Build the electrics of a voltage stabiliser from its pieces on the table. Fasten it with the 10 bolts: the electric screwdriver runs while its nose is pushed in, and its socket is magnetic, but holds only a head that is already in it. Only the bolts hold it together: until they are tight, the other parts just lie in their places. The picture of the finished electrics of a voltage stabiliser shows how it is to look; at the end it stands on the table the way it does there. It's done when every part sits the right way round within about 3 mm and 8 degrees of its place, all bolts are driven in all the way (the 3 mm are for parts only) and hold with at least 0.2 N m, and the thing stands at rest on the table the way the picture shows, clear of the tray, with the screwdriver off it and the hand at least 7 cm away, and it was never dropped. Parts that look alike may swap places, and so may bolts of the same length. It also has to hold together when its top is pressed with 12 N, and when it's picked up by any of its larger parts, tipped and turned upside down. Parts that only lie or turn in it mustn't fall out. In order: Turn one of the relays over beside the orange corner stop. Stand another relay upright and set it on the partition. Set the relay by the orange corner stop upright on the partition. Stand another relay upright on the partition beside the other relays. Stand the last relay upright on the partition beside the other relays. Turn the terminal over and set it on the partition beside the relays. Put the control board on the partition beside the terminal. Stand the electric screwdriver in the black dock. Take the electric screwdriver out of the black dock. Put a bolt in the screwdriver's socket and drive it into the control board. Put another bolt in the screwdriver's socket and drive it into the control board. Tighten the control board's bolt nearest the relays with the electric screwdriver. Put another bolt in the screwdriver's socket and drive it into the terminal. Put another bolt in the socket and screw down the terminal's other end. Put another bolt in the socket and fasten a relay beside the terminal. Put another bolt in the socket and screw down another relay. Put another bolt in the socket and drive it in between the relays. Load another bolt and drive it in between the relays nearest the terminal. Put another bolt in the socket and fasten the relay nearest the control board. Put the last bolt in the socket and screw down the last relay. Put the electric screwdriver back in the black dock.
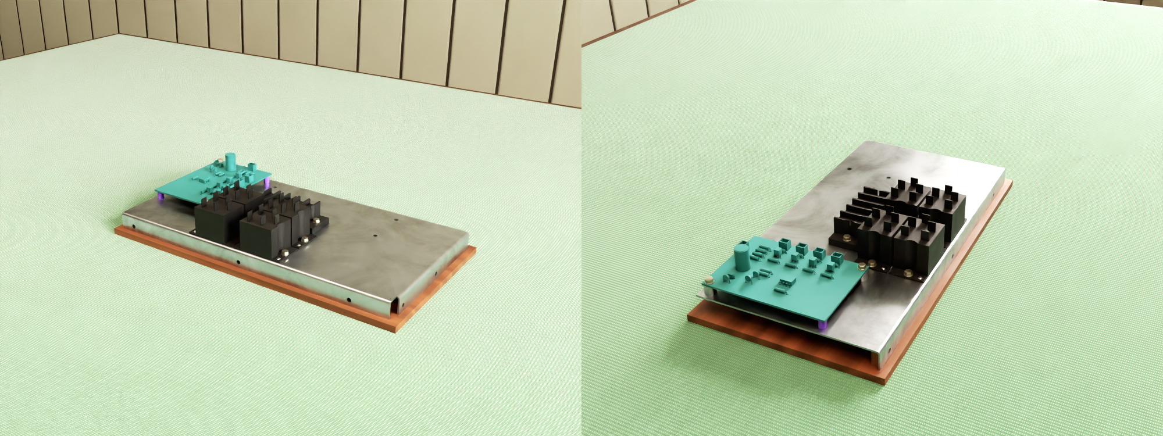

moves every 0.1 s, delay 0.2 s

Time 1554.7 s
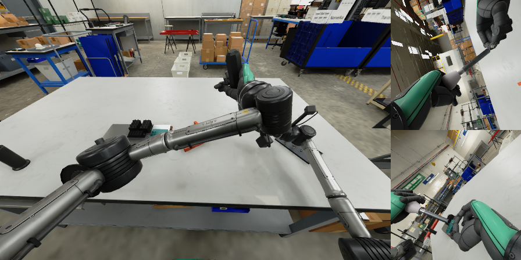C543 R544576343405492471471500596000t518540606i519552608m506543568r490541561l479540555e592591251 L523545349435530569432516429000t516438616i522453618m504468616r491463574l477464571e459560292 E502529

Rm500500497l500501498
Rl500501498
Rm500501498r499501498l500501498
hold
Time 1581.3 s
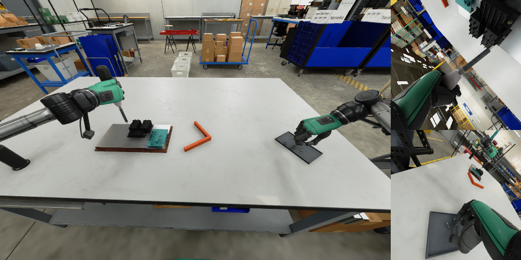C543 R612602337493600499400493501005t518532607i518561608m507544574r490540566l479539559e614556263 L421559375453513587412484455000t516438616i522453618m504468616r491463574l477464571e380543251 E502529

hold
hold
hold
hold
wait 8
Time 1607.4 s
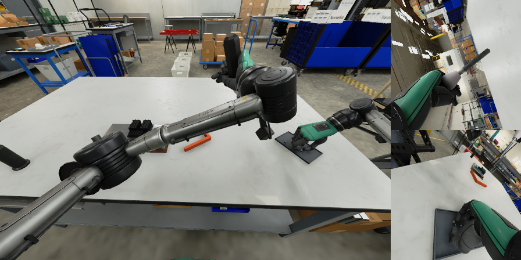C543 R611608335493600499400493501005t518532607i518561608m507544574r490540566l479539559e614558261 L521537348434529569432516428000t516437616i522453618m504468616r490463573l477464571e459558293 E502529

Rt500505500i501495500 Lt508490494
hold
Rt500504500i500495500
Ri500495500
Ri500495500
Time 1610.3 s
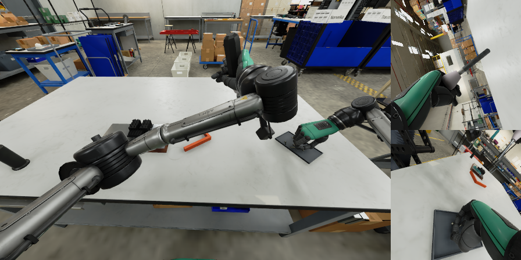C543 R611606335493600499400493501000t518538606i519551608m507544569r490541562l479540556e612561262 L521537348434529569432516428000t516437616i522453618m504469616r490463573l477464571e459558293 E502529

Rt500501499
hold
hold
Rt500501500
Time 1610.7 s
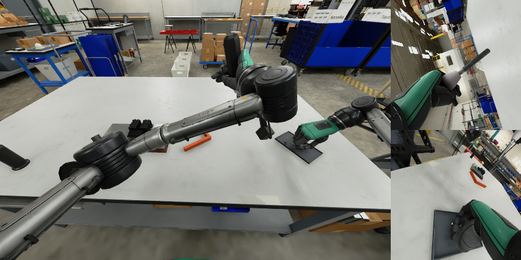C543 R611606335493600499400493501000t517538606i519551608m506544570r490541563l478540557e612561262 L521537348434529569432516428000t516437616i522453618m504469616r490463573l477464571e459558293 E502529

hold
hold
Ri500498499
hold
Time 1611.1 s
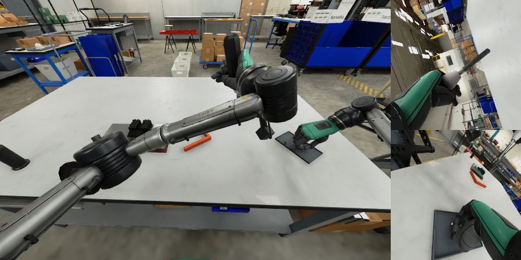C543 R611606335493600499400493501000t517538606i519551608m506544570r490541563l478540557e612562262 L521537348434529569432516428000t516437616i522453618m504469616r490463573l477464571e459558293 E502529

hold
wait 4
R500497500
R500488499
R497478499500501500500
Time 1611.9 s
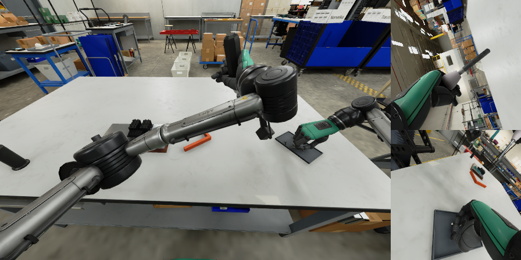C543 R611606335493600499400493501000t517538606i519551608m506544570r490541563l478540557e612561262 L521537348434529569432516428000t516437616i522453618m504469616r490463573l477464571e459558293 E502529

R487472501499507500500
R476472502498513500500
R470478504496517500500
R467484505494518501500
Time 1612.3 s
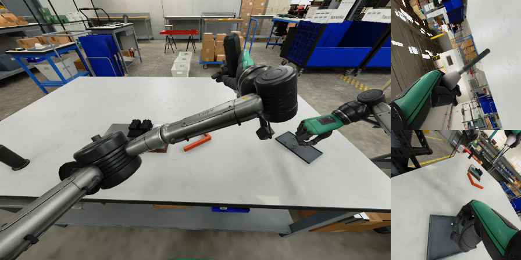C543 R610600335493600499400493502000t517538606i519551608m506544570r490541563l478540557e613561260 L521537348434529569432516428000t516437616i522453618m504469616r490463573l477464571e459558293 E502529

R468488505492517502500
R470490505490516503500
R473491505489515504500 Lt509489493
R475492505489515505500
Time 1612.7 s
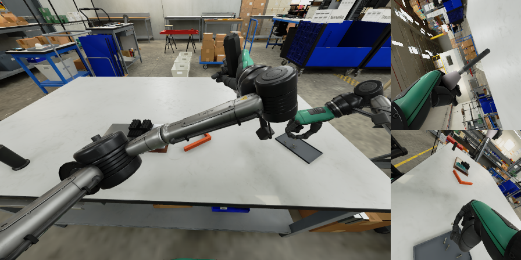C543 R596592337492599492405494529000t517538606i519551608m506544570r490541563l478540557e614563257 L521537348434529569432516428000t516437616i522453618m504469616r490463573l477464571e459558293 E502529

R478493505488514506500
R480494505488513507500
R481494505488512508500
R481494504488512509500
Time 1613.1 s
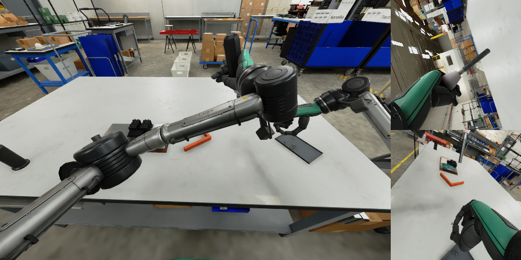C543 R585588339482596479414495550000t517538606i519551608m506544570r490541563l478540557e612564260 L521537348434529569432516428000t516437616i522453618m504469616r490463573l477464571e459558293 E502529

R483494504487511509500
R484495503487510510500
R484495503488510510500
R485496503488510511500e496503501
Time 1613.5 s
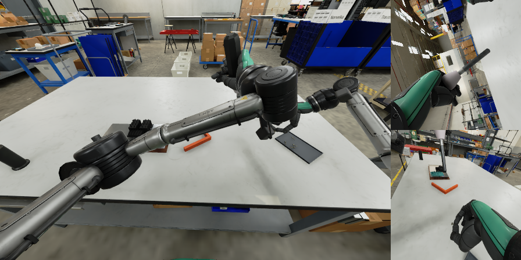C543 R577585341466588466424495565000t517538606i519551608m506544570r490541563l478540557e608566263 L521537348434529569432516428000t516437616i522453618m504469616r490463573l477464571e459558293 E502529

R486495503489510512500
R486495502489509512500
R486497501489509513500 Lm499500500
R486497502489508513500
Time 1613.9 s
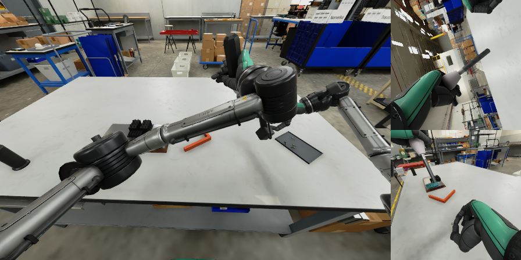C543 R569583342447574458435496576000t517538606i519551608m506544570r490541563l478540557e606567264 L521537348434529569432516428000t516437616i522453618m504469616r490463573l477464571e459558293 E502529

R486497501489508514500 Lm500500501
R486496500490508514500 Lm500499501
R486497501491508514500
R486497501491508515500
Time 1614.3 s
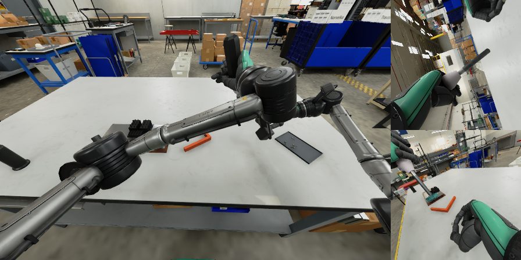C543 R563581343429555455446498584000t517538606i519551608m506544570r490541563l478540557e604572264 L521538348434530569432516428000t516437616i522453618m504468616r490463573l477464571e458558293 E502529

R486498501491507516500
R486497500491507516500
R485498499492507516500 Lt508490494
R484498498492507516500
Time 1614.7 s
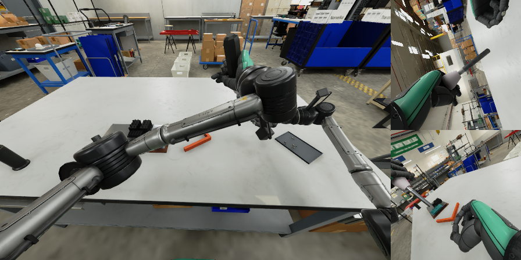C543 R557579344416535458455499589000t517538606i519551608m506544570r490541563l478540557e601578260 L521537348434530569432516428000t516437616i522453618m504468616r490463573l477464571e459558293 E502529

R484498498493507516500
R484497497494507516500 L501500499
R485496496495505513500 L503506500
R487496496497503508500 L506513501499500499500e501502499
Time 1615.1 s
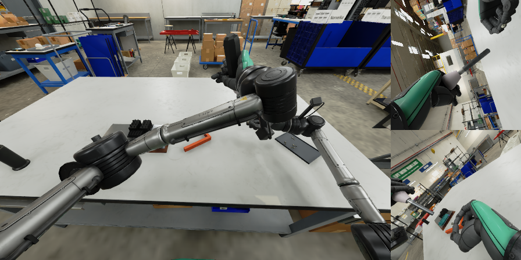C543 R550577344407507465465500594000t517538606i519551608m506544570r490541563l478540557e597585255 L521537348434530569432516428000t516437616i522453618m504468616r490463573l477464571e459558293 E502529

R491497497499501504500 L507516501e499498501
L506515501e497495502
L503508500
hold
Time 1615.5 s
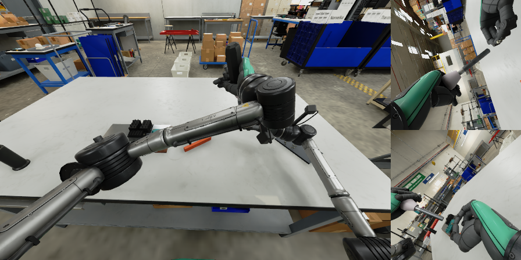C543 R544576343405493470470500595000t517538606i519551608m506544570r490541563l478540557e594590251 L523542349434530569432516428000t516437616i522453618m504468616r490463573l477464571e459558293 E502529

R500499499 L500499499
hold
hold
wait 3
Rt501505498i501495497
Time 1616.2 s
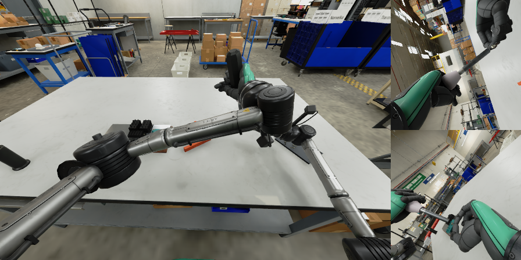C543 R544575343405492470470500595000t517538606i519551608m506544570r490541563l478540557e594590251 L524545349434530569432516428000t516437616i522453618m504468616r490463573l477464571e458557293 E502529

Rt501510495i502491494m500500499r500500498l500500499
Rt502514492i503487491m500500497r500500497l500501498
hold
Rm500500497r499500497l501501498 Lm500500499
Rm500500497l500501498
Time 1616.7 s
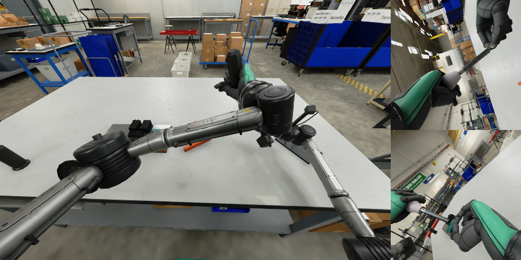C543 R544575343405492470470500595000t517539606i519551608m506544569r490541561l478540556e594590251 L524545349434530569432516428000t516437616i522453618m504468616r490463573l477464571e458557293 E502529

Rr500501497
Rm500501498l500501498 Lm500500501
Rm500501498r500501498
Rr500501499l500500498
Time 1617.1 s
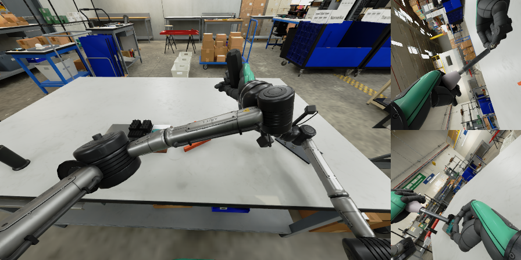C543 R544575343405492470470500595000t518539606i519550608m506544565r490541558l478542553e594590251 L524545349434530569432516428000t516437616i522453618m504469615r490463573l477464571e458557293 E502529

hold
hold
hold
hold
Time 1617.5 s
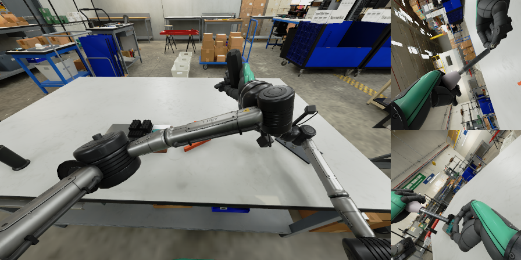C543 R544575343405492470470500595000t518539606i519550608m506545563r490543556l478542551e594590251 L524545349434530569432516428000t516437616i522453618m504468616r490463573l477464571e458557293 E502529

hold
hold
Rt502513491
hold
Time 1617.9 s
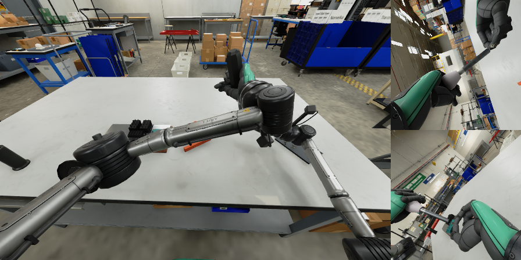C543 R544575343405492470470500595000t518539606i519550608m506545563r490543556l478542551e594590251 L524545349434530569432516428000t516437616i522453618m504468616r490463573l477464571e458557293 E502529

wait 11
Lm500501499
hold
L500500499
L501501498
L502503498
Ri503489492 L503503498
L502502499
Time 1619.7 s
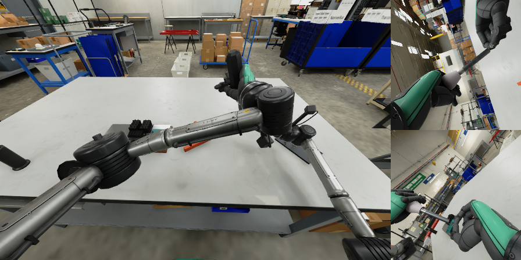C543 R544575343405492470470500595000t518539606i519550608m506545563r490543556l478542551e594590251 L524545349434530569432516428000t516437616i522453618m504469616r490463573l477464571e459558293 E502529

Rt502514491 L501501500
hold
L501500500
hold
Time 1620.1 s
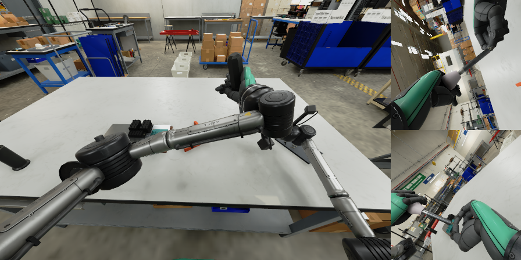C543 R544575343405492470470500595000t518539606i519550608m506545563r490543556l478542551e594590251 L524547349434530569432516428000t516437616i522453618m504469616r490463573l477464571e459558293 E502529

hold
L501499500
L503498500499500501500e502494502
L504497500498500504500
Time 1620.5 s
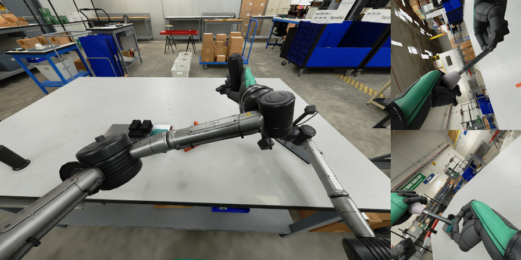C543 R544576343405492470470500595000t518539606i519550608m506545563r490543556l478542551e594590251 L525547349434530569432516428000t516437616i522453618m504469616r490463573l477464571e459558293 E502529

L505496501498500505500
L505496501498500505500e505490502
L505496501498500505500
L505496501498500504500e505489502
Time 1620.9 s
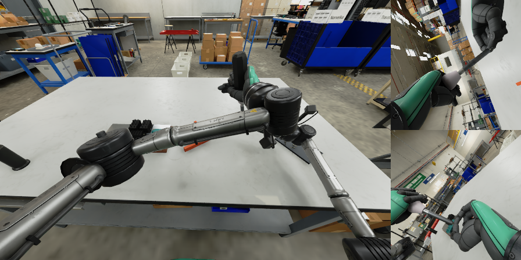C543 R544575343405492470470500595000t518539606i519550608m506545563r490543556l478542551e594590251 L527546349433528568431511428000t516437616i522453618m504469616r490463573l477464571e461556293 E502529

L505496501498500504500
L505496501498500505500e505490501
L505496501498500505500
L505497501498500504500e505490501
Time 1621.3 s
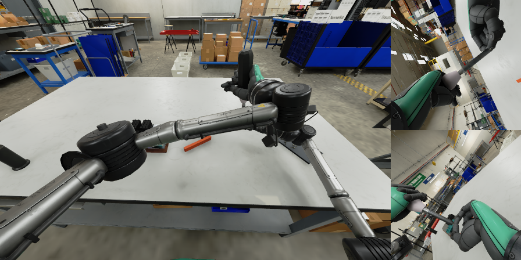C543 R544575343405492470470500595000t518539606i519550608m506545563r490543556l478542551e594590251 L529545350431524568431504428000t516437616i522453618m504469616r490463573l477464571e463551294 E502529

L505497501498501504500
L505497501498501504500e505490501
L505497501499500504500
L504497500499500503500e504491500
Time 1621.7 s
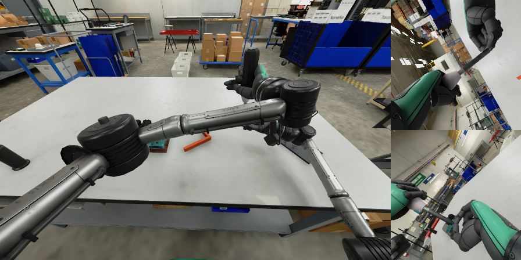C543 R544575343405492470470500595000t518539606i519550608m506545563r490543556l478542551e594590251 L531544351429521568430497428000t516437616i522453618m504469616r490463573l477464571e466547294 E502529

hold
L500499499e499494501
hold
Rt502514490
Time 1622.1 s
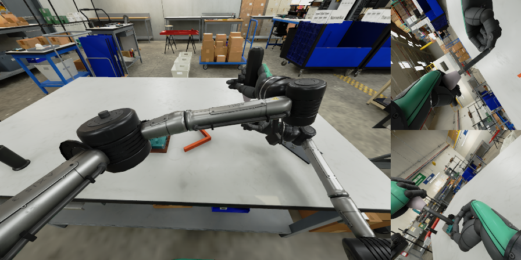C543 R544576343405492470470500595000t518539606i519550608m506545563r490543556l478542551e594590251 L532544351428518567431493428000t516437616i522453618m504469616r490463573l477464571e467544295 E502529

Lm500500501
hold
Ri502489493
Lm500501499
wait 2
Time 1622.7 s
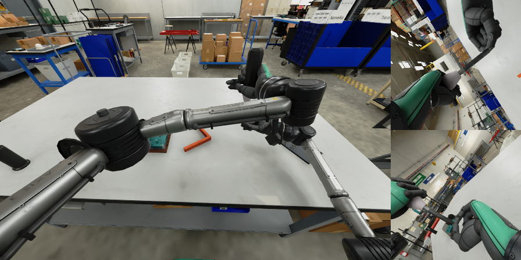C543 R544576343405492470470500595000t518539606i519550608m506545563r490543556l478542551e594590251 L532544351428519567431493428000t516438616i522453618m504468617r490463573l477464571e467543295 E502529

hold
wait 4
L500499500500502500500
L502498502501508500500
L503498504501514500500
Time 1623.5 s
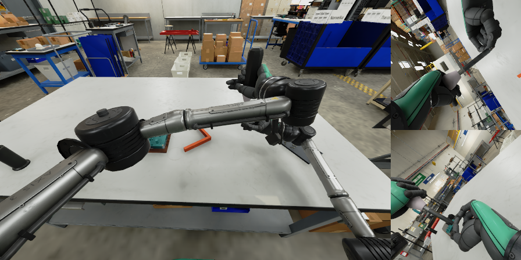C543 R544576343405492470470500595000t518539606i520550608m506545563r490543556l478542551e594590251 L532544351428519567431493428000t516437616i522453618m504469616r490463573l477464571e467543295 E502529

L504499504501517500500
Ri502490494 L504498504502517500500
L504498504502517500500
Rt502513491i502490492 L505498503501517500500
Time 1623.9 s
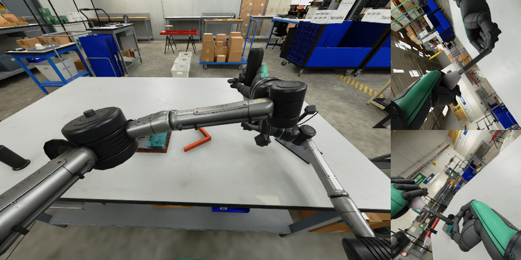C543 R544576343405492470470500595000t517539606i520548607m506545563r490543556l478542551e594590251 L534544353443517581418494443000t516438616i522453618m504469616r490463573l477464571e460544296 E502529

Rt503515491i503488491 L505498503501517500500
L505498502501517499500
L505498502501517499500
L506498502501518499500
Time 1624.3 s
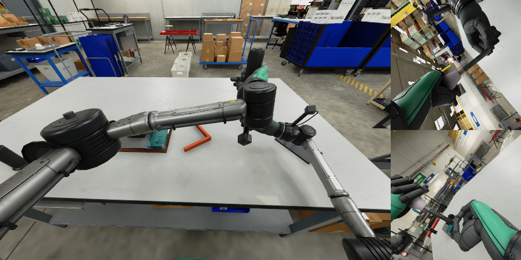C543 R545576343405492470470500595000t517541606i520548606m506545563r490543556l478542551e594590251 L537543355462514591408494462000t516438616i522453618m504469616r490463573l477464571e450546297 E502529

L506498501501518499500
L506498501501517500500
L506498501501517500500
L506499500501517499500
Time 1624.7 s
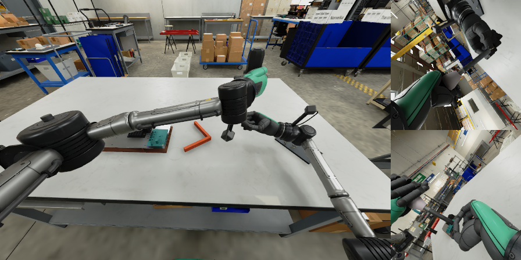C543 R545576343405492470470500595000t517541606i520548607m506545563r490543556l478542551e594590251 L540543356489511599401494490000t516438616i522453618m504469616r490463573l477464571e440547297 E502529

L506499500501517499500
L506498499500517500500
L507498499500517500500
L507498498501517499500
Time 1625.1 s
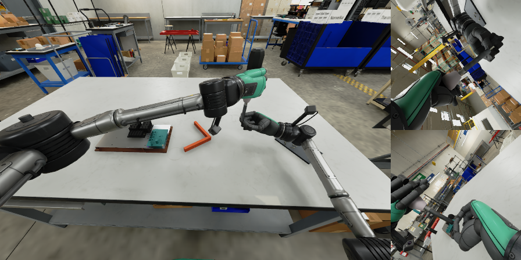C543 R545576343405492470470500595000t517541606i520548607m506545563r490543556l478542551e594590251 L544543356513508599401493514000t516438616i522453618m504469616r490463573l477464571e433546296 E502529

L506499498501517499500
L505498498500515500500
L503498499500509500500
hold
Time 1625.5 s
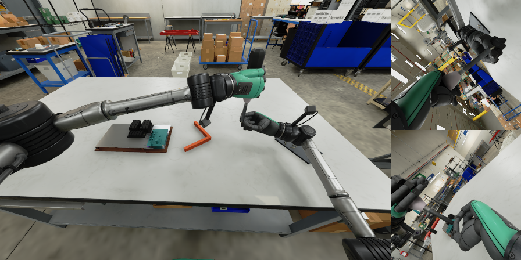C543 R545576343405492470470500595000t517541606i520548607m506545563r490543556l478542551e594590251 L547543356534506594407492535000t516438616i522453618m504469616r490463573l477464571e428541295 E502529

L500499500499500499500
hold
L500499499e504530498
hold
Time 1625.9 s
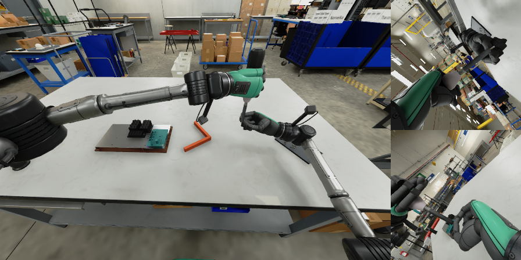C543 R545576343405492470470500595000t517541606i520548607m506545563r490543556l478542551e594590251 L548542356542506591410491542000t516438616i522453618m504469616r490463573l477464571e427536295 E502529

Rl501500501
Rt502512493i502490493
Rt502509495i502492495m500500501r500500501
Rt501506497i501495497m500500502r500499502l500499501
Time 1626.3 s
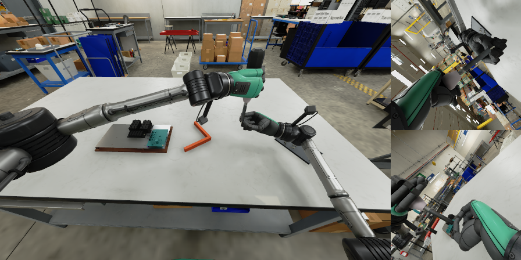C543 R545576343405492470470500595000t517541606i520548607m506545563r490543556l478542551e594590251 L548542356542506591410491542000t516438616i522453618m504469616r490463573l477464571e428544295 E502529

Rt501504498i501497498m500499504r500499503l500499502 Lt509489493
Rm500499504r500499503l501499503
Rm500499504r500499503l501499503
hold
Rm500500502
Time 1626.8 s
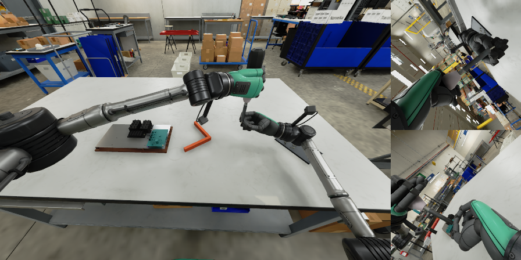C543 R545576343405492470470500595000t517541606i521548607m506544567r490542560l479541554e594590251 L548542356542506591410492542000t516437616i522453618m504469616r490463573l477464571e428544295 E502529

Rr500500501l500500501
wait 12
Rt501502499i500499499m500500501r500500501l500499501
Rt501498500i499505500m500500503r500500502l500500502
Rt500494500i498510501m500500504l500500502
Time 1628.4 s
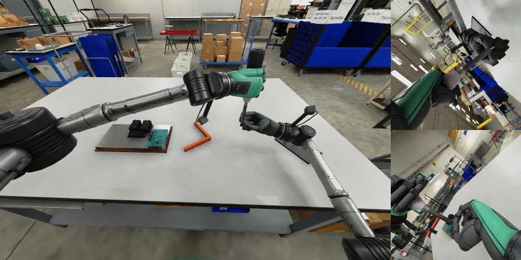C543 R545576343405492470470500595000t517541606i521548607m506544570r490541562l479540556e594590251 L548542356542507591410492542000t516437616i522453618m504469616r490463573l477464571e428543295 E502529

Ri498511501m500500504r500500502l500500502
Ri498510502m500500502r500500502
Rt500498501i498504501r500499502l500499501
Ri499500500
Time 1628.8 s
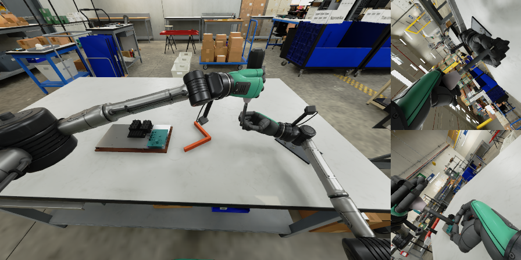C543 R544576343405492470470500595000t517536606i519557607m506543574r490541564l479540558e594590251 L548543356542507591410492542000t516437616i522453618m504469616r490463573l477464571e428544295 E502529

hold
hold
L500498499499500501500
L500497499
